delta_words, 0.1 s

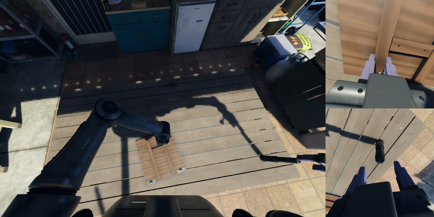R 740 615 -56, 0 100 1, 81 0 -59, 66. L 2 858 73, -1 100 0, -94 0 -34, 25. Base. Head 0 69. Camera 885, 0 93 36, 100 0 0

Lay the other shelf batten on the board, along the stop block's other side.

R right 0 L down 1 open 14 B500500500
